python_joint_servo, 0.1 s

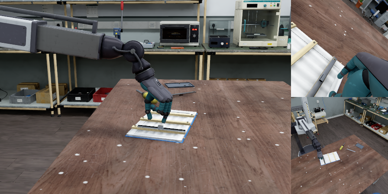R joints -3 81 174 -8 -55 19, 770 28 825, -17 4 -98, 96 -22 -18, 15, tips 15 24 122, 15 71 123, 6 36 87, -8 31 78, -18 32 70. Torso joints 645. Base. Camera 817 -974 1165, -8 96 -26, 100 8 0
arm.servo_j([-0.045, 1.413, 0.174, -0.148, -0.965, 0.328])
arm.gripper.move(0.015)
arm.move_thumb(0.015, 0.024, 0.122)
arm.move_index(0.015, 0.071, 0.123)
arm.move_middle(0.006, 0.036, 0.087)
arm.move_ring(-0.008, 0.031, 0.078)
arm.move_little(-0.018, 0.032, 0.070)
torso.move(0.645)
base.move(0.000, 0.000, 0.000)

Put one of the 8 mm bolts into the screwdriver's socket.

arm.servo_j([-0.020, 1.427, 0.180, -0.113, -1.035, 0.285])
